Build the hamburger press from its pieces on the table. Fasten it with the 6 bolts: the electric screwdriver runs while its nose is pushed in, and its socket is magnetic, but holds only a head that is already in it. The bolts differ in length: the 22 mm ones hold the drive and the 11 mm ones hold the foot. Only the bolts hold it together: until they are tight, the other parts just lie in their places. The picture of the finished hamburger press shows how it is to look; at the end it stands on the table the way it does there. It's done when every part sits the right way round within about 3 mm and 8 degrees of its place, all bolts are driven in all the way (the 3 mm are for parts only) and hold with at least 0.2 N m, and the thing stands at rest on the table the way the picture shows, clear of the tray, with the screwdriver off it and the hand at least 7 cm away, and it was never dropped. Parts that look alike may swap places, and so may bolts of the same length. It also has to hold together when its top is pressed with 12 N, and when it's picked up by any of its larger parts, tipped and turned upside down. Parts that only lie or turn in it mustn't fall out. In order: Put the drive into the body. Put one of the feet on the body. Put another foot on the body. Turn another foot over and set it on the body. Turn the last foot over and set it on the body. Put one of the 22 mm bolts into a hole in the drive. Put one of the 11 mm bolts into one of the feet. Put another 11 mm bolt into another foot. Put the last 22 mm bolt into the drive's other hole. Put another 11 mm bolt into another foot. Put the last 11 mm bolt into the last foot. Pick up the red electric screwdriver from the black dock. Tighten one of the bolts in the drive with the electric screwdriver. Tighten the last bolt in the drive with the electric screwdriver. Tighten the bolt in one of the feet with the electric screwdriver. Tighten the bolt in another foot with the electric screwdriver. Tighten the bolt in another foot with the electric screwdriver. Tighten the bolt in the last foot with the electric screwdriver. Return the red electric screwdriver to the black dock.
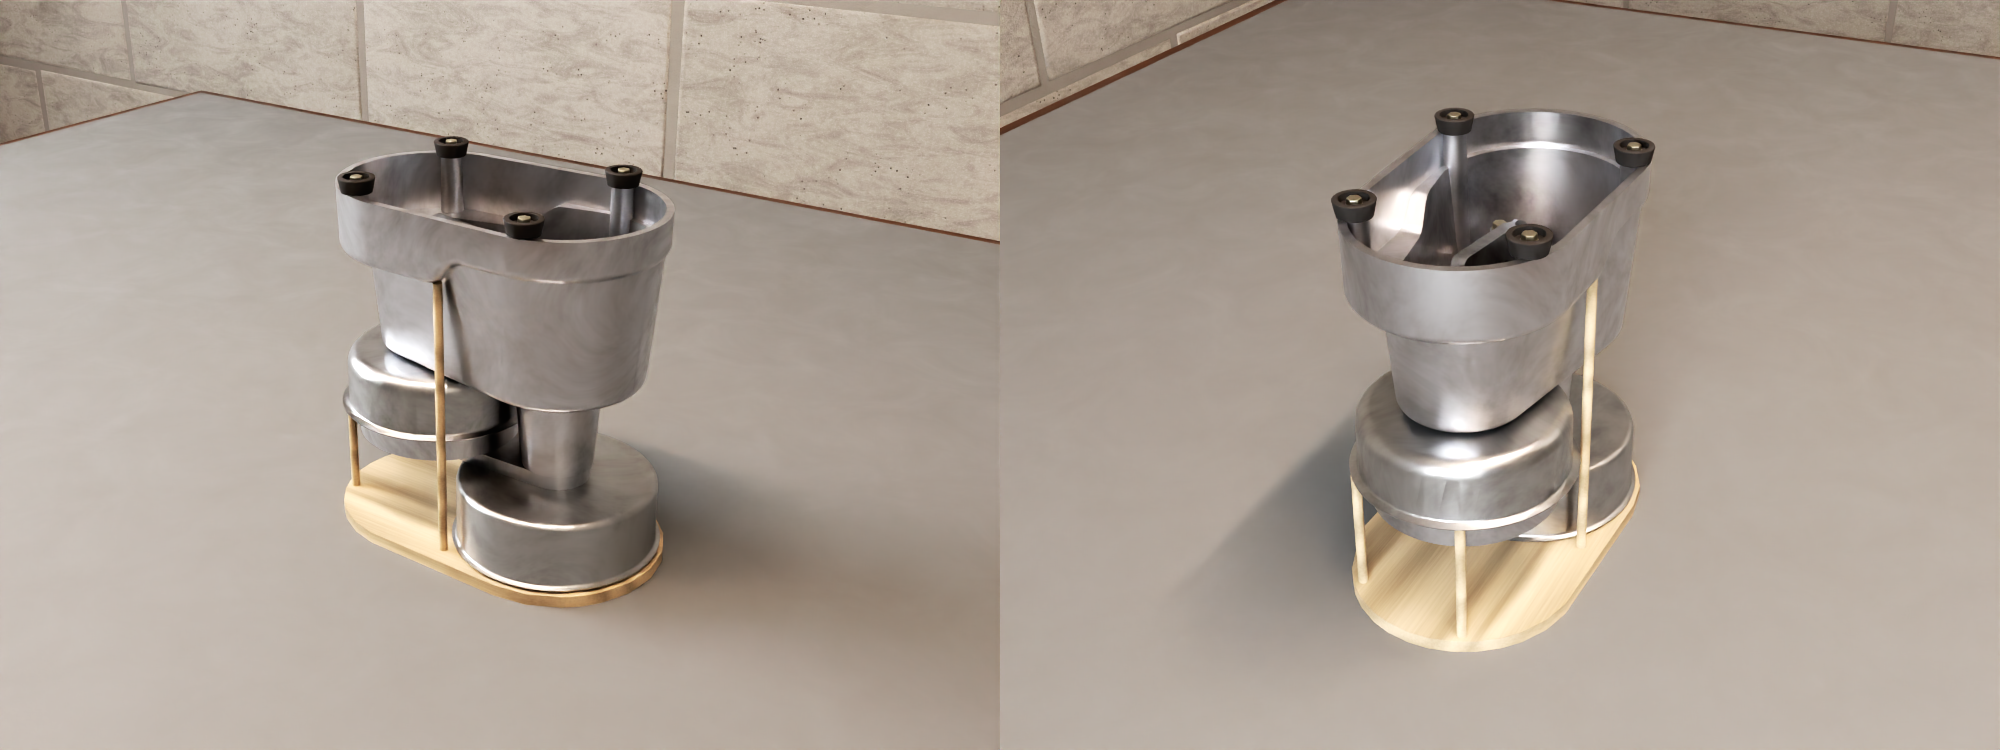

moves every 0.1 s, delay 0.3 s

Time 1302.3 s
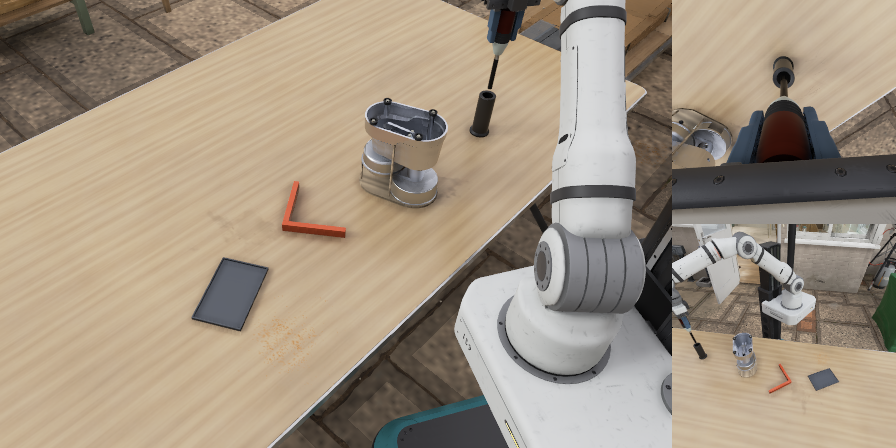C548 R590670539501600501598499517037e586589448

R499525500
R499530500
R500532499
R500532499
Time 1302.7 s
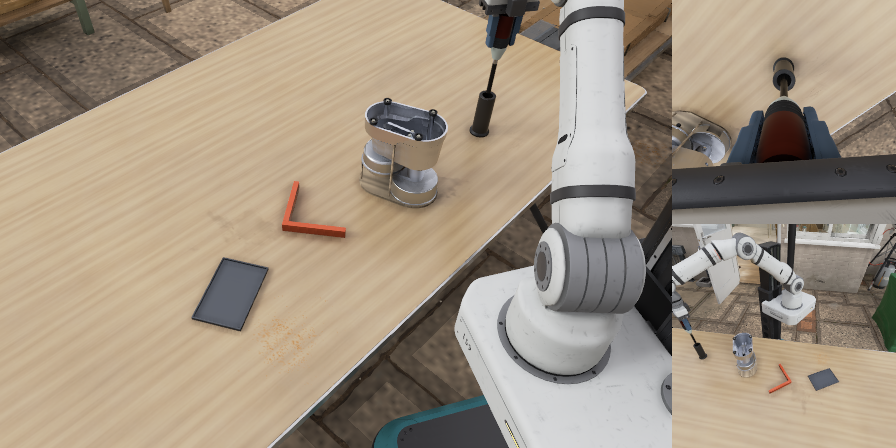C548 R590674539501600501598499517037e586591449

R500531499
R499526500
R499521499
R500514500
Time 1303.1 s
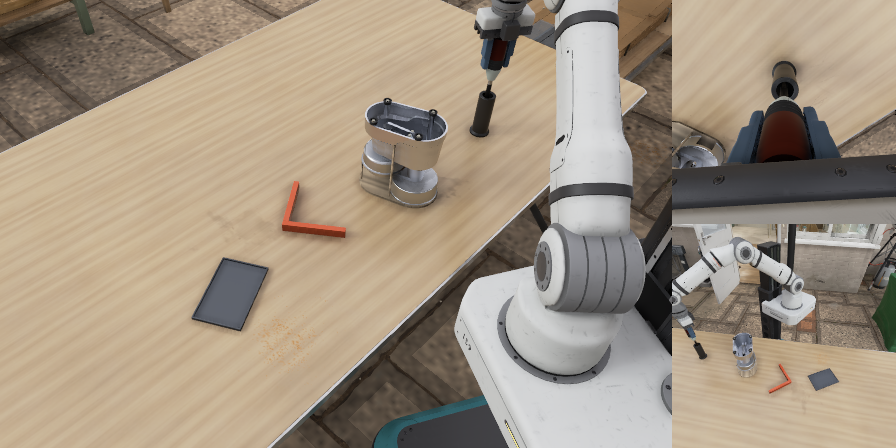C548 R590688539501600501598499517037e586595452

R501509500
R501505500
R500502499
R499501499
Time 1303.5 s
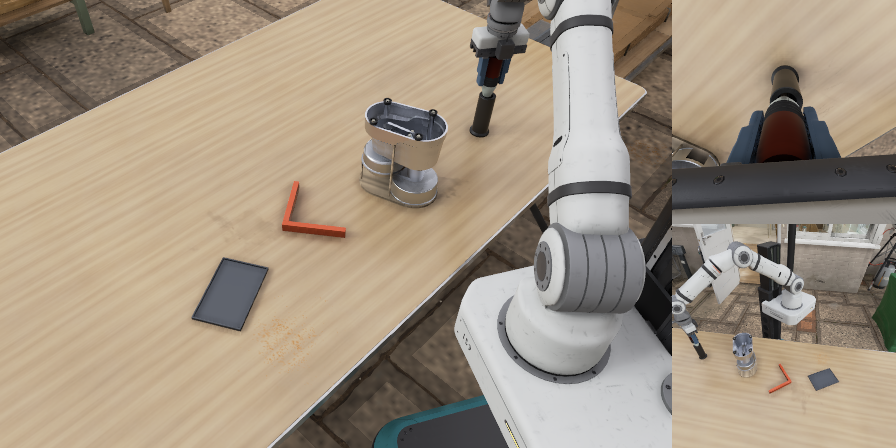C548 R590697539501600501598499517037e586599455

R499501499500500501519
hold
hold
hold
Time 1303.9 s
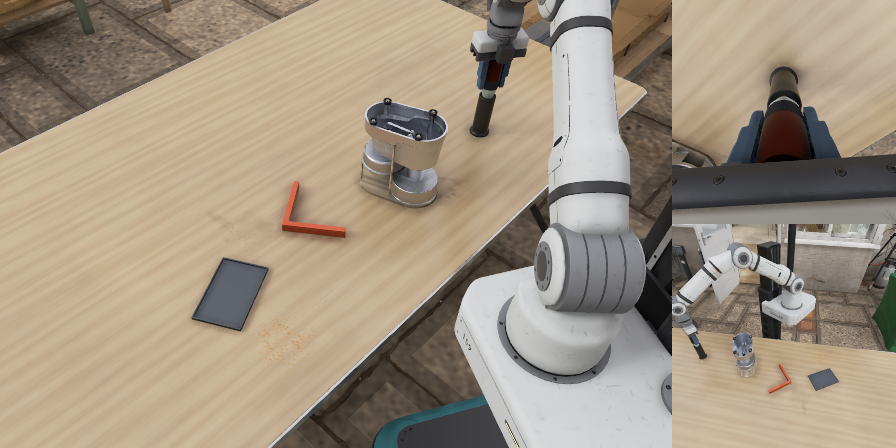C548 R590699539501600501598499517037e586599455

hold
hold
hold
hold
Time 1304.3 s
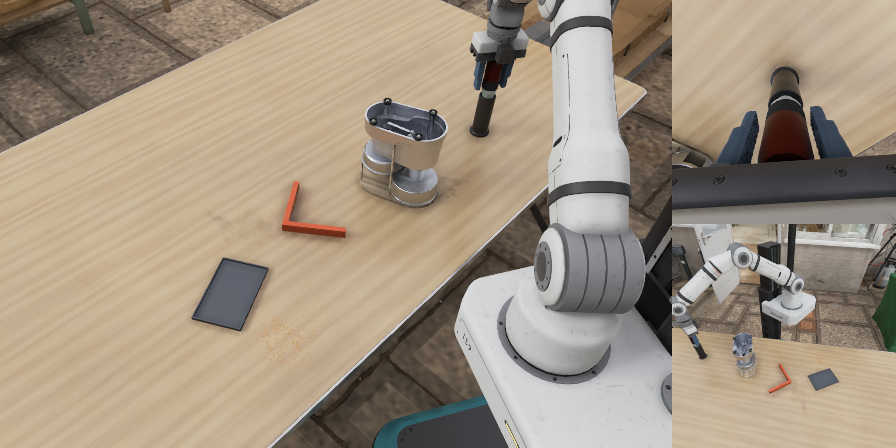C548 R590700539500600501598500517055e586599455

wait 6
R500498500
R500495500
R500488500
R501482500
R501474500
R500467500
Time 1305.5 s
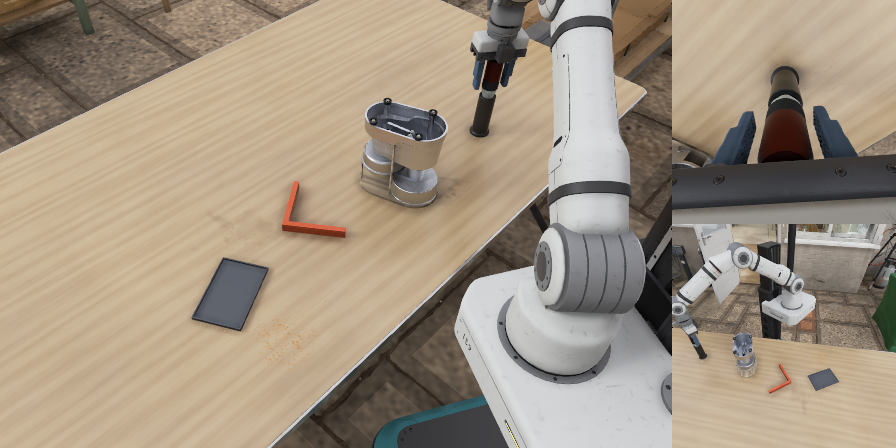C548 R590699539500600501598500517056e586599455

R499462500
R499462500
R499468501
R499477501
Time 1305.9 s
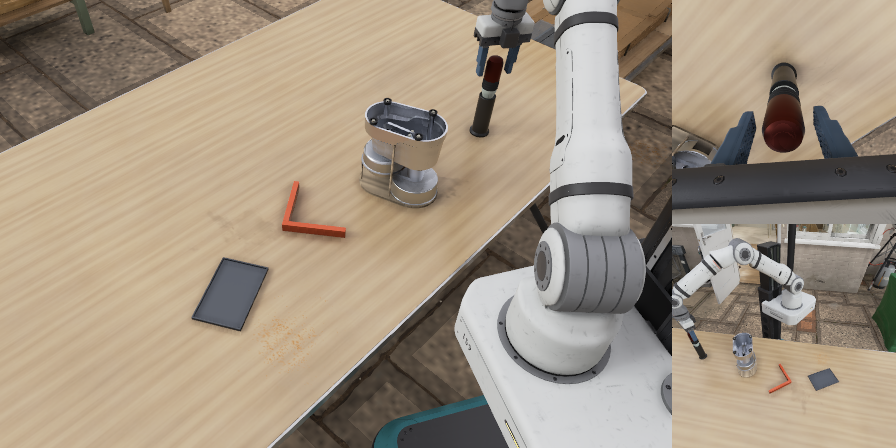C548 R590688539500600501598500517056e586595452

R499488500
R500495500
hold
hold
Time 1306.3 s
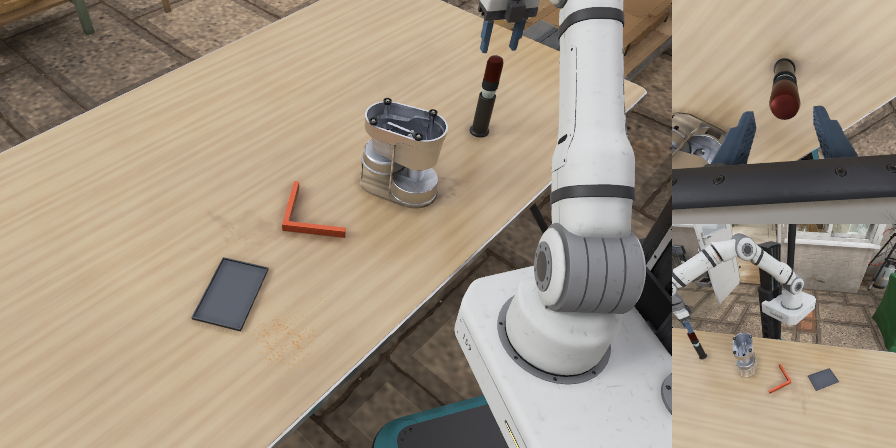C548 R590675539500600501598500517056e586591449

hold
hold
hold
hold
